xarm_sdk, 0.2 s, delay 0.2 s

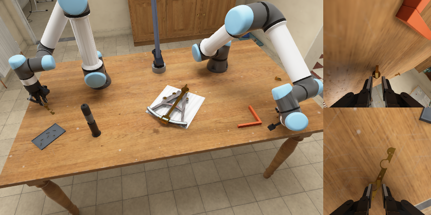R 227 -743 808, 0 0 -100, 87 -49 0, 21. L 622 561 811, -61 46 -65, -79 -42 45, 20. Camera 1204 -166 1625, -69 10 -72, 17 98 -3
right.set_servo_cartesian([227.0, -743.3, 808.3, 179.9, 0.3, 60.6])
right.set_gripper_position(208)
left.set_servo_cartesian([622.0, 560.9, 811.3, 145.5, 37.9, -85.2])
left.set_gripper_position(200)

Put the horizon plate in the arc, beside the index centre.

right.set_servo_cartesian([230.4, -742.7, 807.4, 179.9, 0.4, 60.7])
left.set_servo_cartesian([622.2, 561.0, 811.3, 145.6, 37.9, -85.2])
